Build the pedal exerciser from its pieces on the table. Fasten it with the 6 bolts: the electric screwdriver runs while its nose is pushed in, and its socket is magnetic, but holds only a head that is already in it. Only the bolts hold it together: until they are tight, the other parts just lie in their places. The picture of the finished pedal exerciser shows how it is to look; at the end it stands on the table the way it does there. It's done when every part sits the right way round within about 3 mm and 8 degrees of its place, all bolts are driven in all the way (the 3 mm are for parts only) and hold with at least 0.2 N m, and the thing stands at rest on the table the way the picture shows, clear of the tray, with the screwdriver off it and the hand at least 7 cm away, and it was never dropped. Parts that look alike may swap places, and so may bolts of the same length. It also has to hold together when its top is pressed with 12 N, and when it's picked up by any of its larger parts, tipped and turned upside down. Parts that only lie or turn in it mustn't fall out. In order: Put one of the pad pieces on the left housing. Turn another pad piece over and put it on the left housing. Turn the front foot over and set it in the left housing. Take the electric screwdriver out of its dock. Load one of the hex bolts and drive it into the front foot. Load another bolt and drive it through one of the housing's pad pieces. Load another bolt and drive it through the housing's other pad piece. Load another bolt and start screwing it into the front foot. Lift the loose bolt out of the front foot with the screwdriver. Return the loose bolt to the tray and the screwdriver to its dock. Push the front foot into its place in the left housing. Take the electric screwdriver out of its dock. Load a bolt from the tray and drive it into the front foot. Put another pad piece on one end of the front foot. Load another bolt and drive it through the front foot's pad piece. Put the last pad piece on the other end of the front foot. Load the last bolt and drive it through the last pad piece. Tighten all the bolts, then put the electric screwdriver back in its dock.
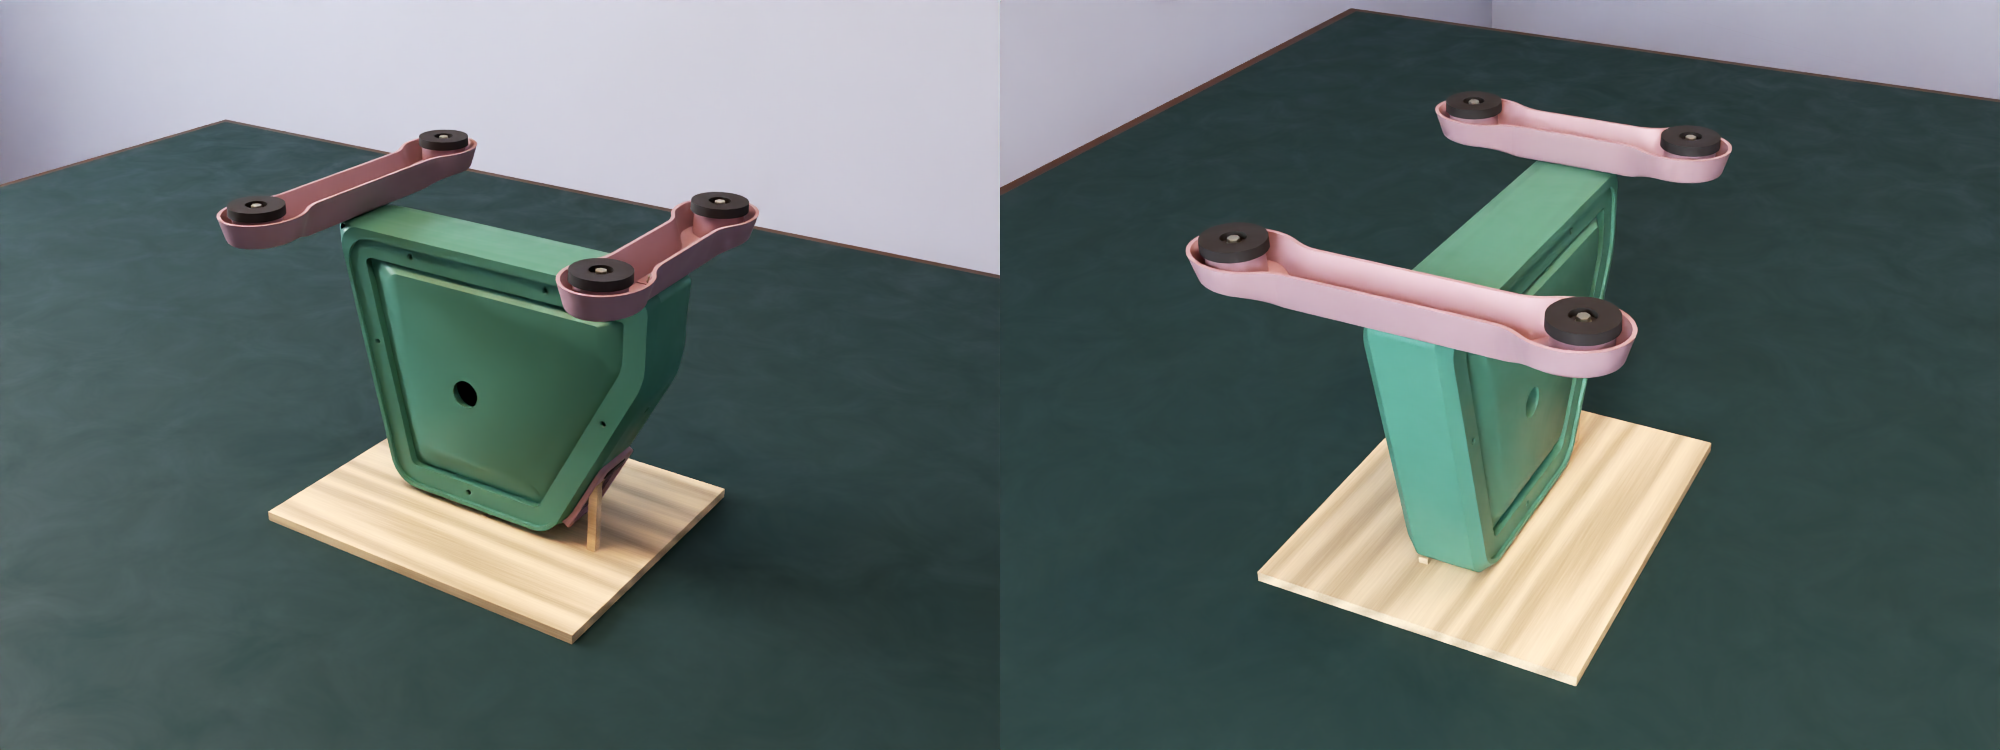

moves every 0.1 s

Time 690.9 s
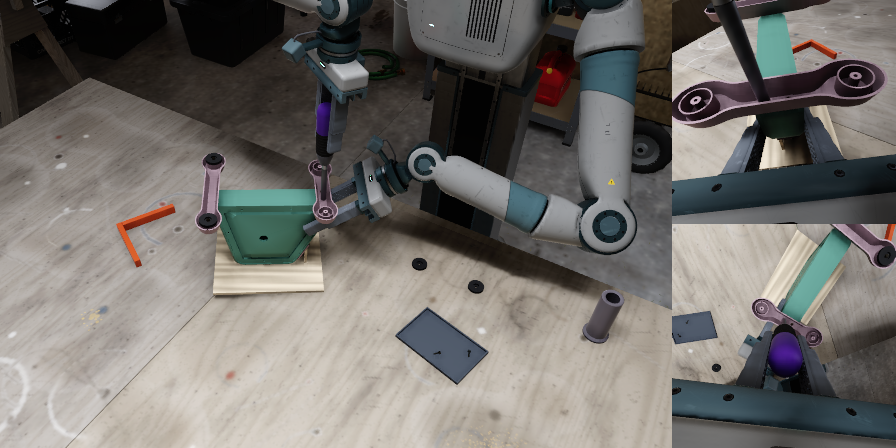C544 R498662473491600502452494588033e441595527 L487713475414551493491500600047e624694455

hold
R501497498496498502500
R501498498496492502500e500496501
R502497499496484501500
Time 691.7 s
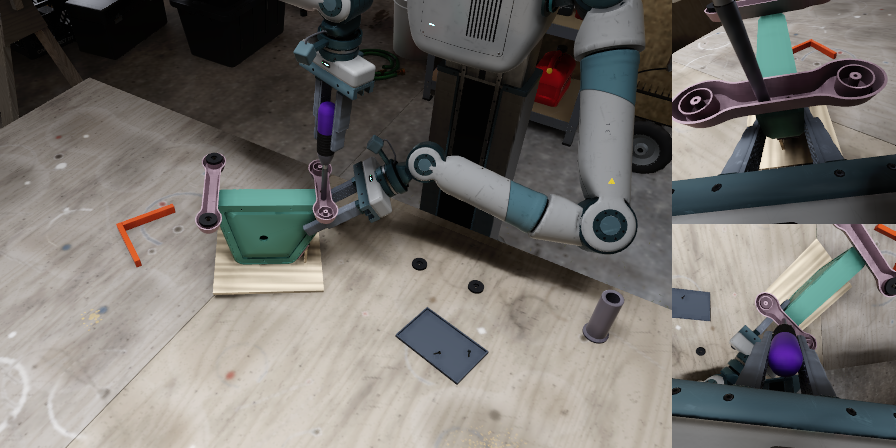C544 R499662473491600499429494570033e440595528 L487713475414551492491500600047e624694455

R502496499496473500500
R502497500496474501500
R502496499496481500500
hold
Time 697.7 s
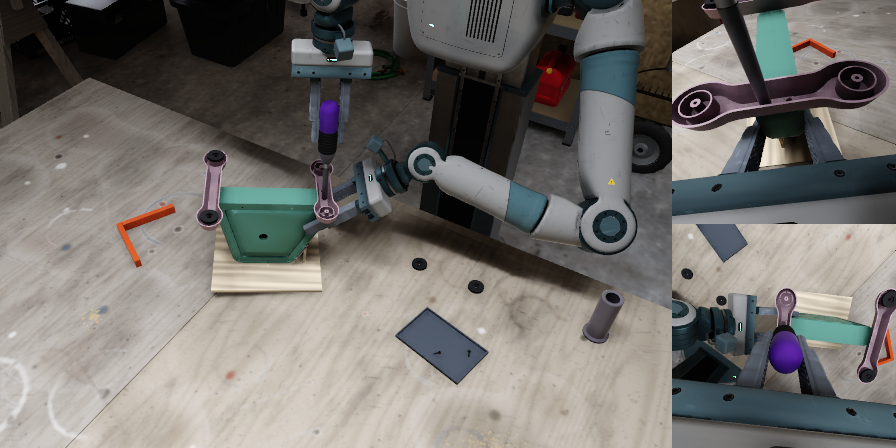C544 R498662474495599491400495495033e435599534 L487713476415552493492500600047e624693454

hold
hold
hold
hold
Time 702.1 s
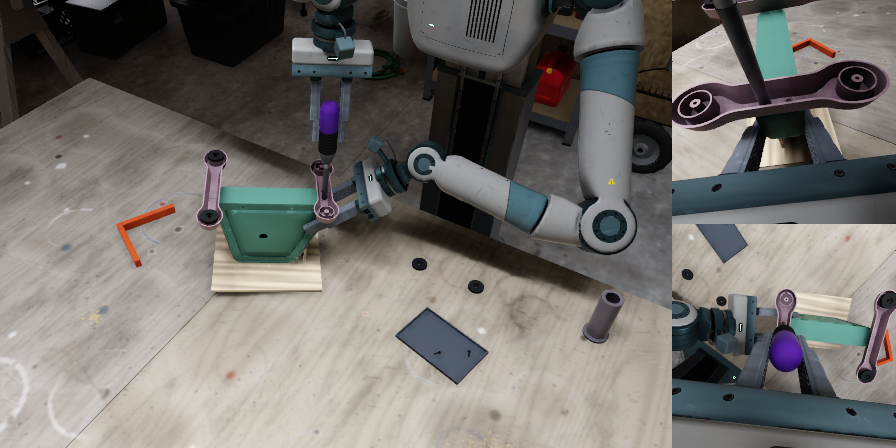C544 R498661474495599490400495495033e435599533 L487713476415552493492500600047e624693454

R498500501500500496500
R497500501500500495500
R495500501500500494500
R495501501
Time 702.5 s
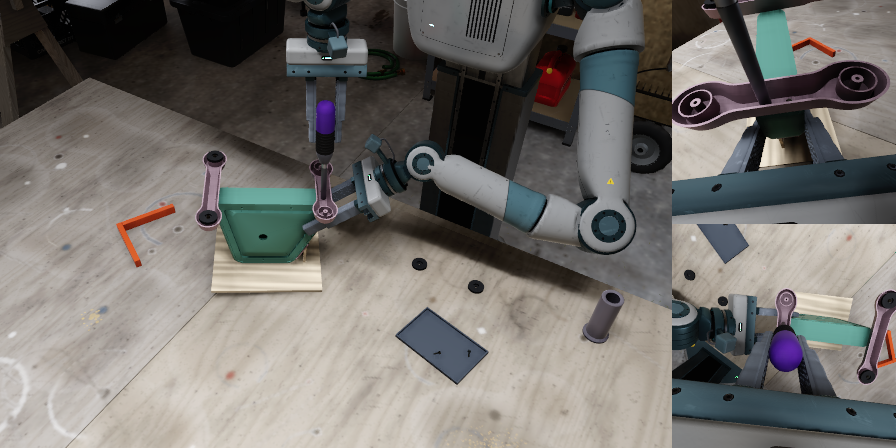C544 R497661474498600491400497495033e434599535 L487713476415552493492500600047e623693454

R495500501500500494500
R496500500500500495500
R496500500500500495500
R496501500500500495500
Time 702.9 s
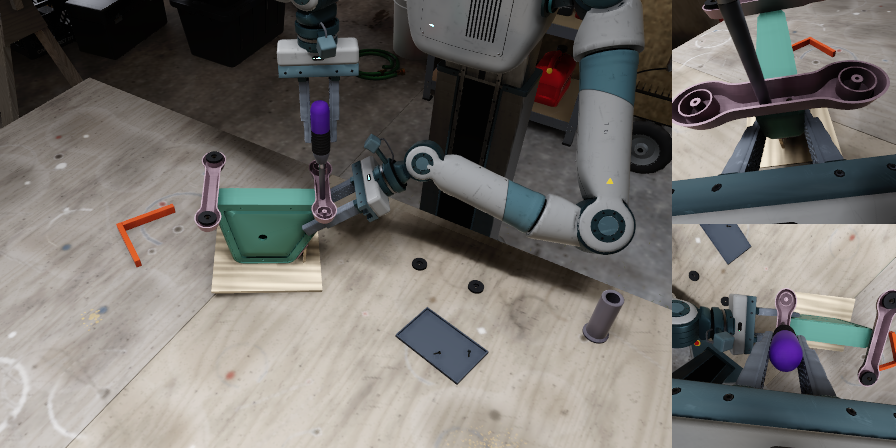C544 R495661474502600491400502495033e432601538 L486713476415553493492500600046e623693454

R496501500500500495500
R496501500500500495500
R497500500500500495500
R498500500
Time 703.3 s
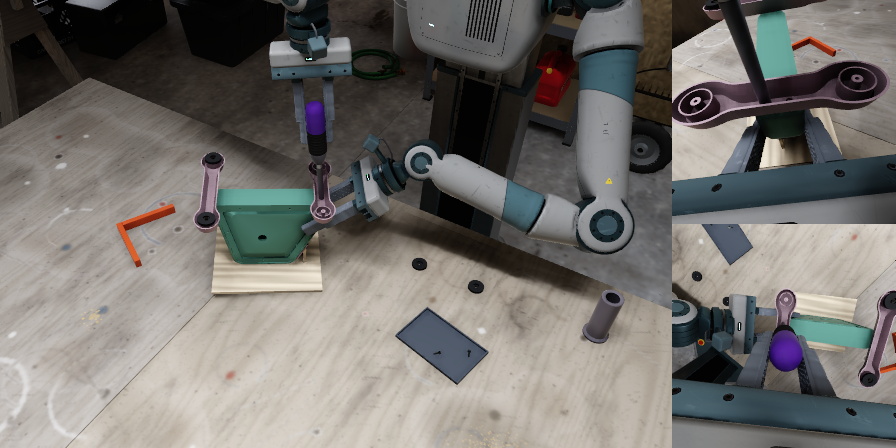C544 R493661474505599491400505495033e431602540 L486713476416553493492500600047e622693454

hold
R501501501
R501500501
hold
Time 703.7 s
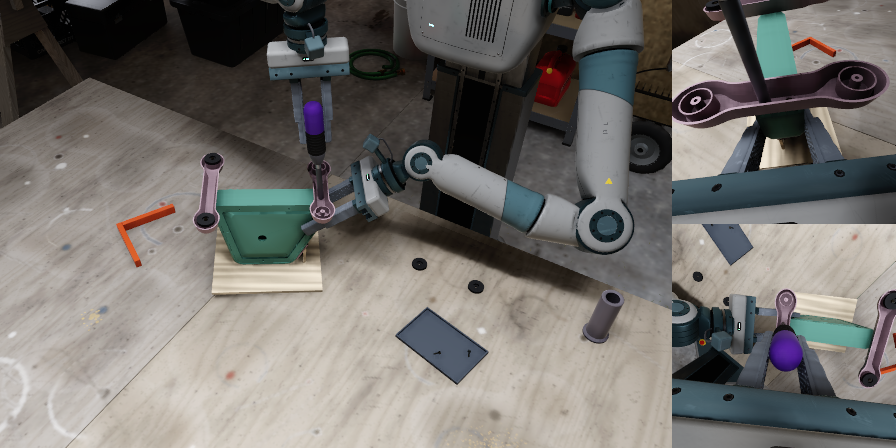C544 R493661474506599491400506495033e430603540 L486713476415553493492500600047e622693454

hold
R502501501
hold
hold
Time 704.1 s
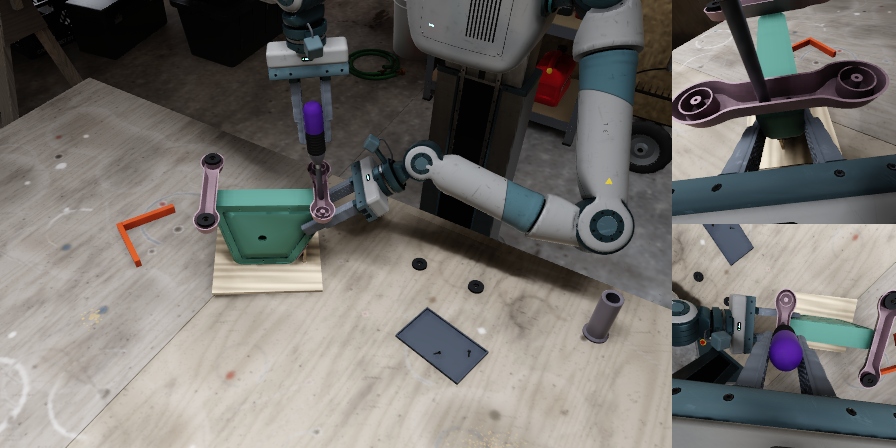C544 R493661474506599491400506495033e430603541 L486713476415552493492500600047e622693454

R502500501
hold
hold
hold
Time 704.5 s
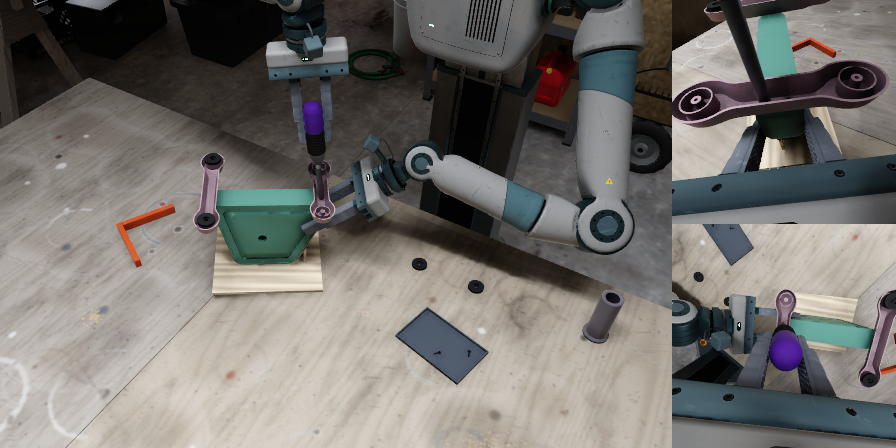C544 R493661474507599491400506495033e430603541 L486713476415552493492500600047e622693454

hold
hold
hold
hold
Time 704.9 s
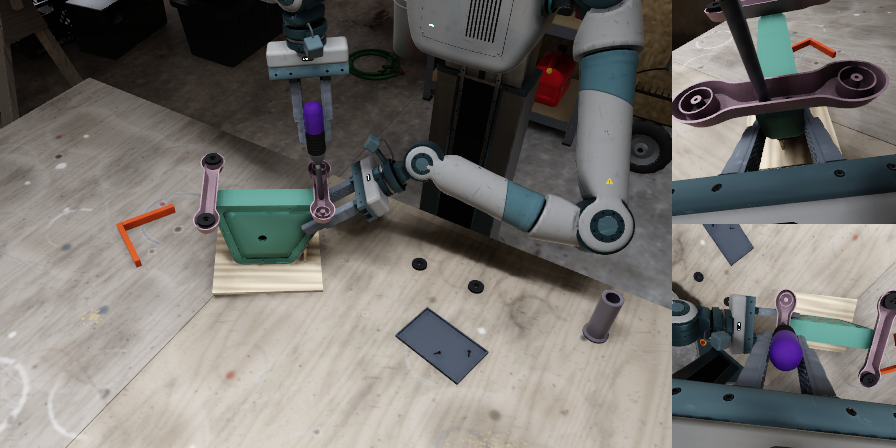C544 R493661474507599491400506495032e430603541 L486713476415552493492500600047e623693454

hold
hold
hold
hold
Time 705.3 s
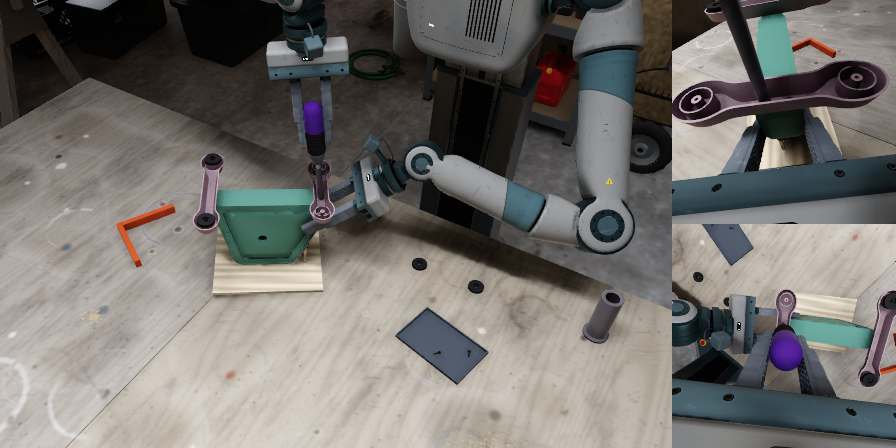C544 R493661474506599491400506495033e430603541 L486713476415552493492500600047e623693454

hold
hold
hold
hold
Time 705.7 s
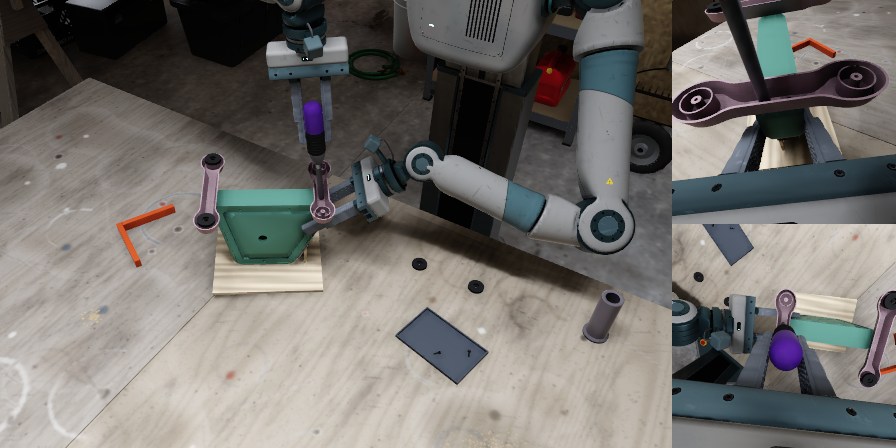C544 R493661474507599491400506495033e430603541 L486713476415552493492500600047e623693454

hold
hold
hold
hold
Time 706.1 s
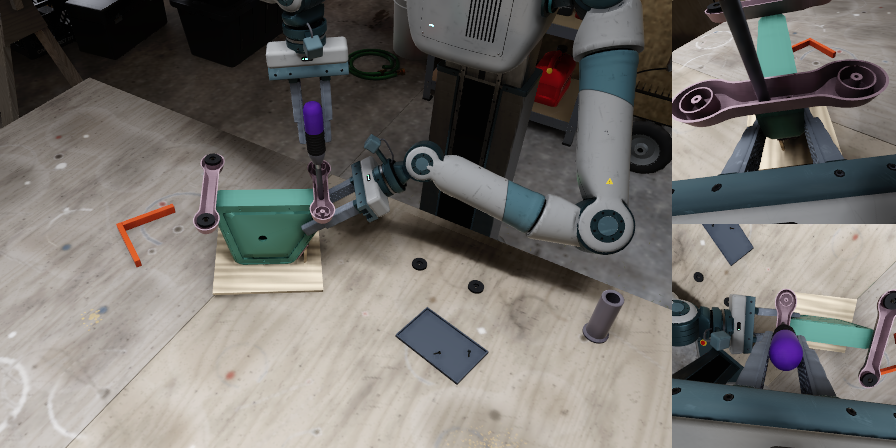C544 R493661474506599491400506495033e430603541 L486713476415552493492500600047e623693454

hold
hold
hold
hold
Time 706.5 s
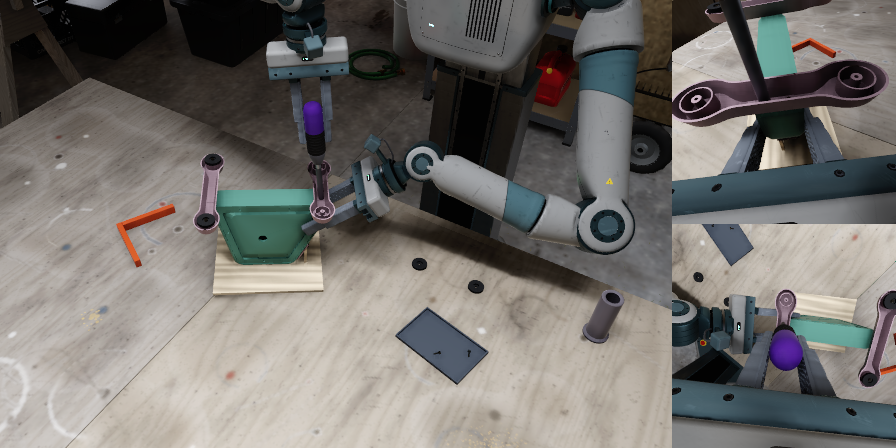C544 R493661474506599491400506495033e430603541 L486713476415552493492500600047e623693454

hold
hold
hold
hold
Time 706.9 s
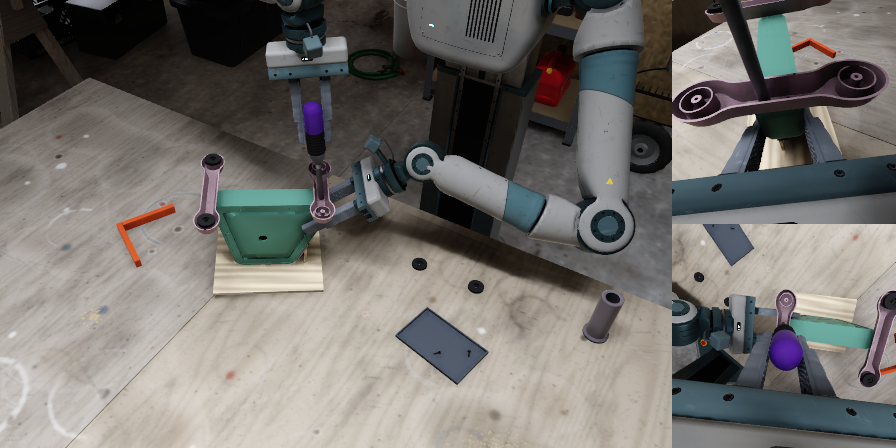C544 R493661474507599491400506495033e430603541 L486713476415552493492500600047e623693454

hold
hold
hold
hold
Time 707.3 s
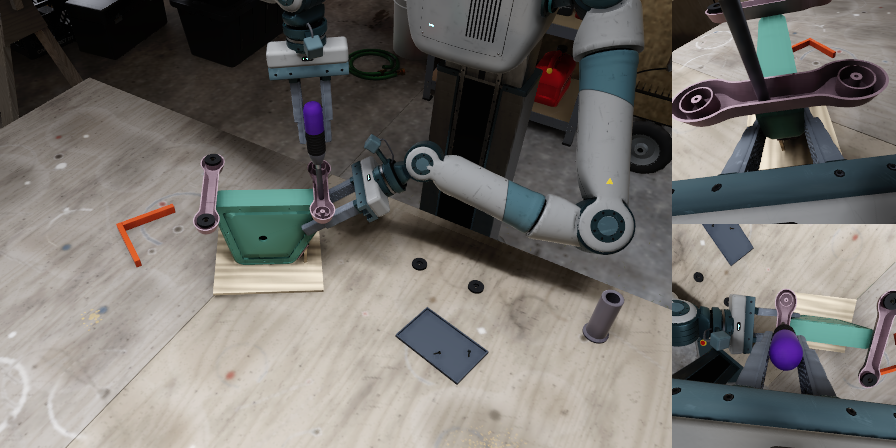C544 R493661474506599491400506495033e430603541 L486713476415552493492500600047e623693454

hold
hold
hold
hold
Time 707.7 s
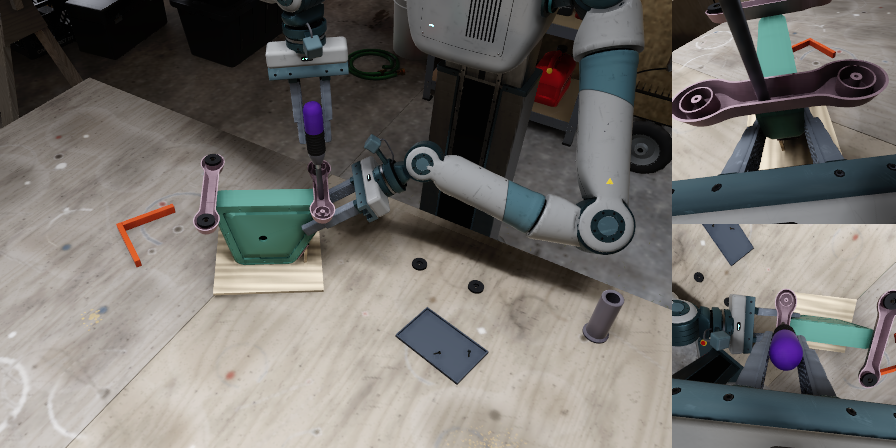C544 R493661474507599491400506495033e430603541 L486713476415552493492500600047e623693454

hold
hold
hold
hold
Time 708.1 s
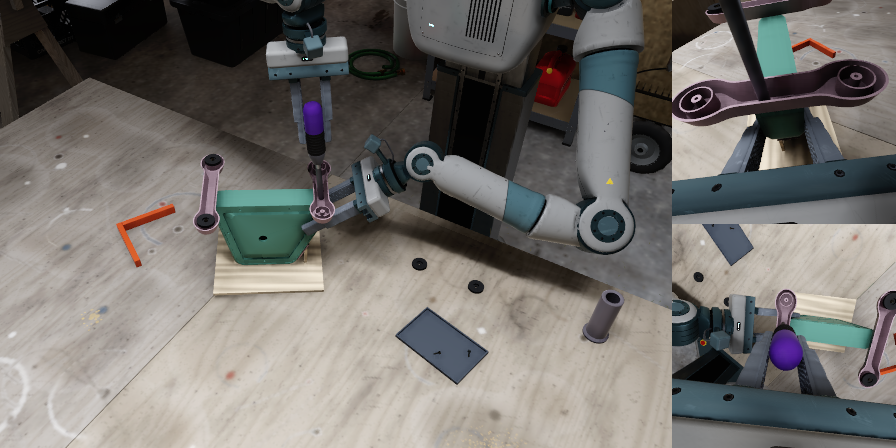C544 R493661474507599491400506495033e430603541 L486713476415552493492500600047e623693454

hold
hold
hold
hold
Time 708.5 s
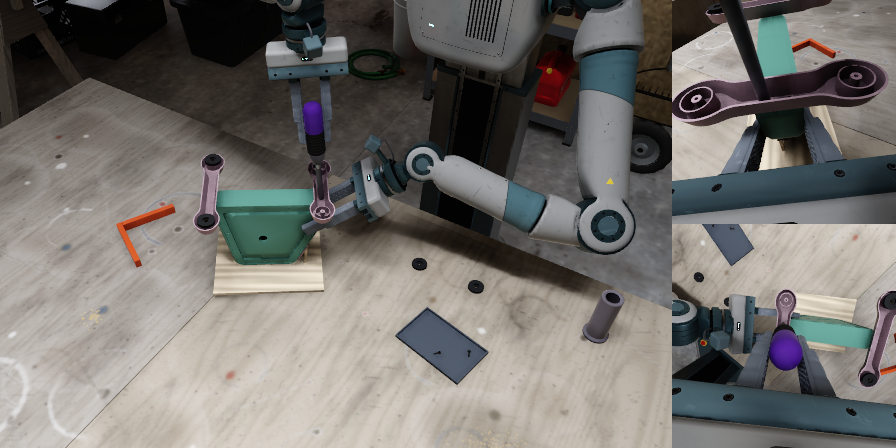C544 R493661474507599491400506495033e430603541 L486713476415552493492500600047e623693454

hold
hold
hold
hold
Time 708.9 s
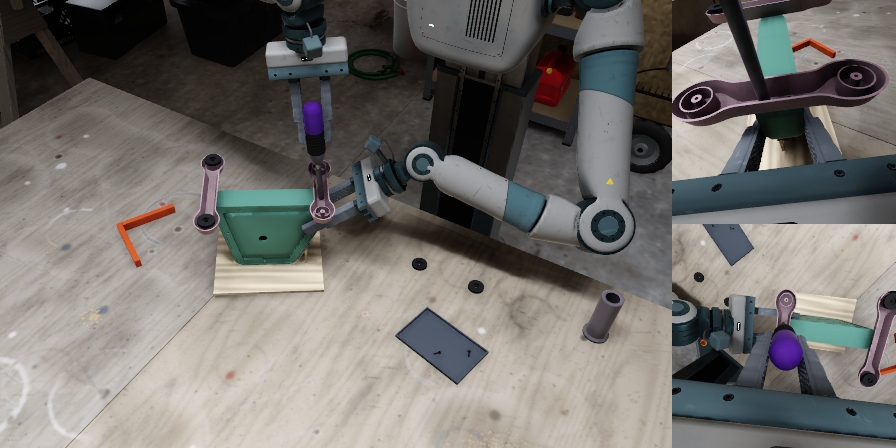C544 R493661474507599491400506495032e430603541 L486713476415552493492500600047e623693454

hold
hold
hold
hold
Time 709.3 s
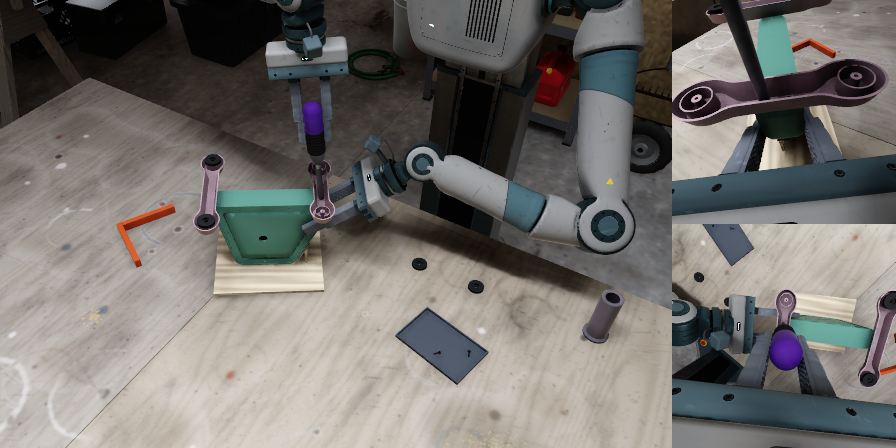C544 R493661474507599491400506495033e430603541 L486713476415552493492500600047e623693454

hold
hold
hold
hold
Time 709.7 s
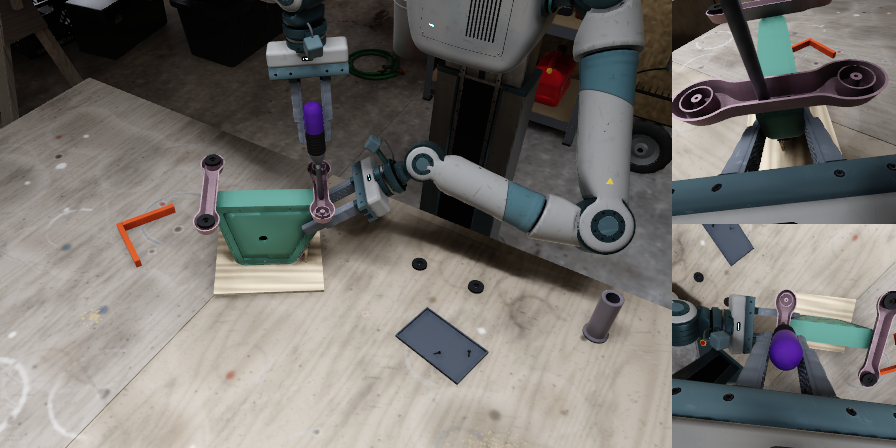C544 R493661474507599491400506495033e430603541 L486713476415552493492500600047e623693454

hold
hold
hold
hold
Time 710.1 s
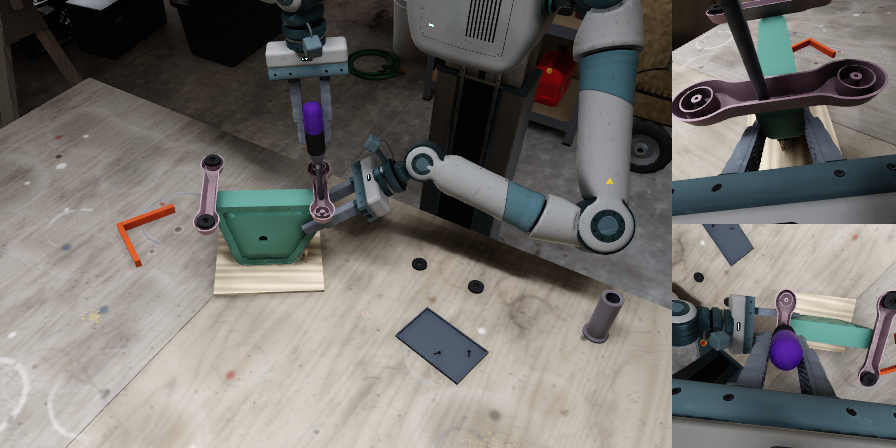C544 R493661474507599491400506495033e430603541 L486713476415552493492500600047e623693454

hold
hold
hold
hold
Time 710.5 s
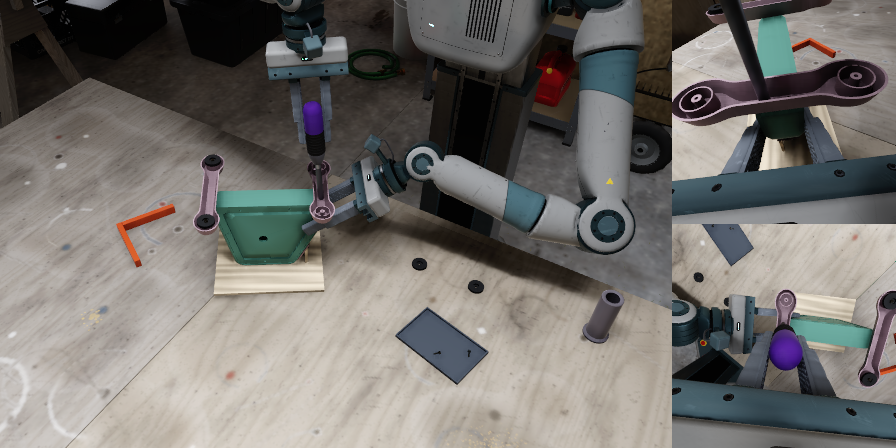C544 R493661474507599491400506495033e430603541 L486713476415552493492500600047e623693454

R502501501501500498540
R502501501501500498540
R502501500500500499540
R501499501500500499527
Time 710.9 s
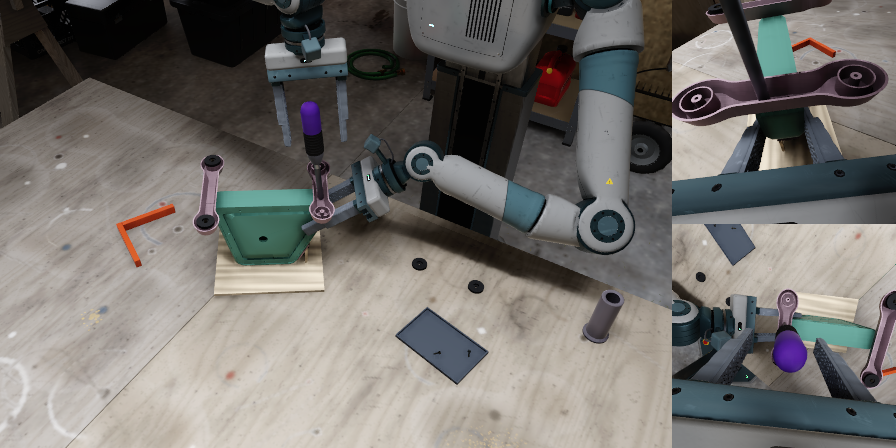C544 R493662474508599491400508495099e430604541 L486713476415552493492500600047e623693454

R501499501
hold
hold
hold
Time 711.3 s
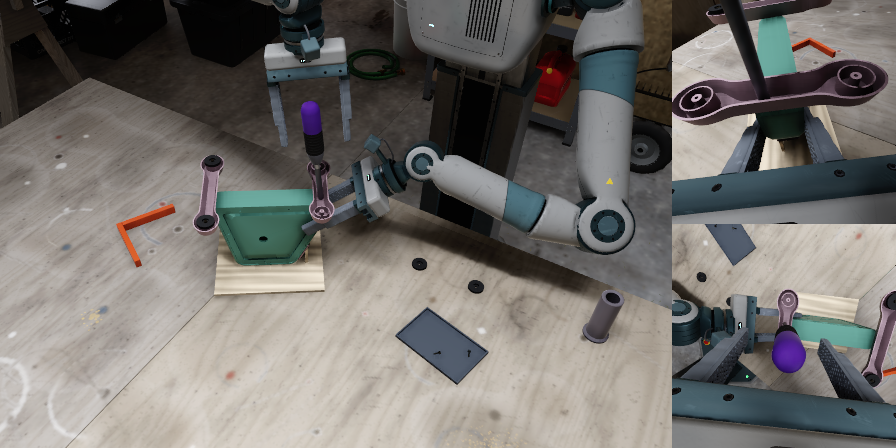C544 R493662474509599491400508495100e430604541 L486713476415552493492500600047e623693454

R500499501
R497498501 L501499501500500500500
R495497501 L501499501500500499500
L502499501500500498500
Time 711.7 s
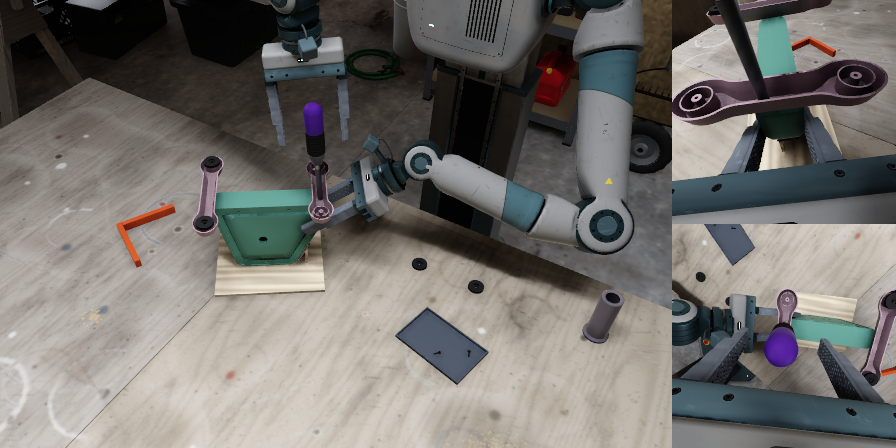C544 R492662474509599491400508495100e429604542 L486713476416553493492500600047e622693454

L503500501500500497500
L503500501500500497500
L503500501500500497500
hold
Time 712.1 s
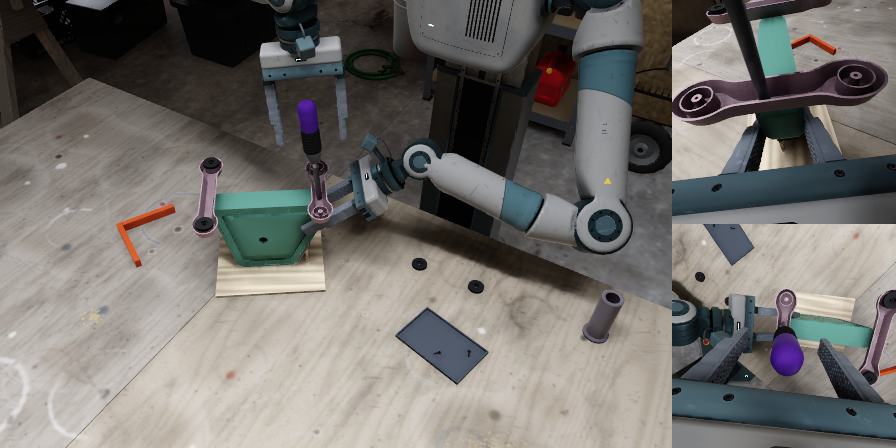C544 R491661474509599491400508495100e429604542 L486713476416554493492500600047e621693454

L502501501501501496519
hold
L501500501500500497500
hold
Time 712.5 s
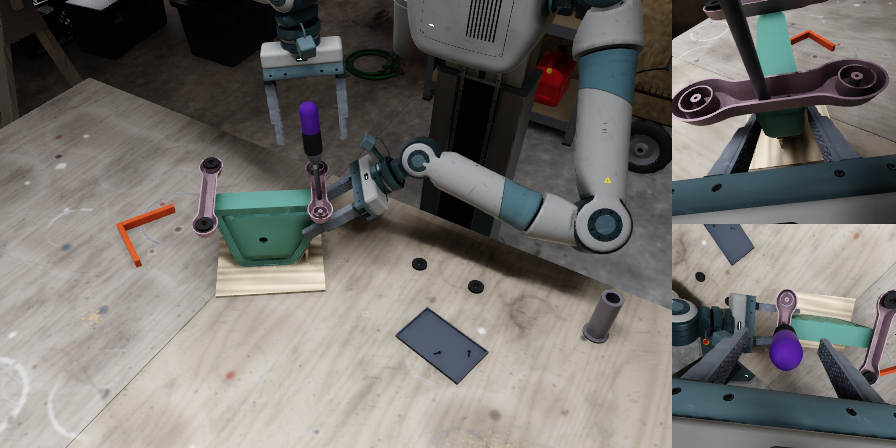C544 R492661474509599491400508495100e429604542 L486714476418557494492500600066e620691452

hold
L501499501
hold
hold
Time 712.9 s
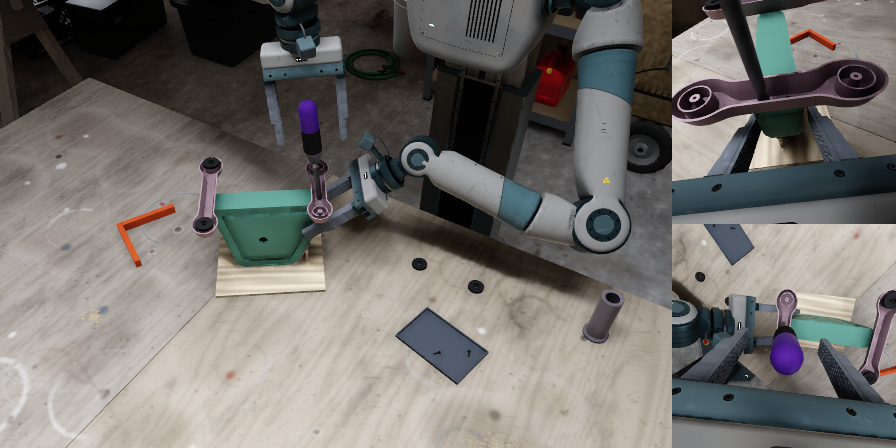C544 R491661474509599491400508495100e429604542 L486714476418557493492500600066e620692453

hold
hold
hold
hold
